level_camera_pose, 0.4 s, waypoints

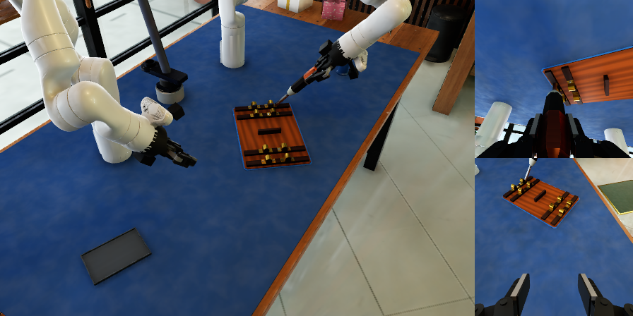R -135 656 693, 47 77 43, 67 0 -74, 60. L 242 690 1098, -57 78 24, -27 10 -96, 30. Camera 1617, 0 70 72, 100 0 0
R466664423547577543567500426060 L560673525443578524473510404030

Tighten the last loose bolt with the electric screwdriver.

L561670524443579524473510404000
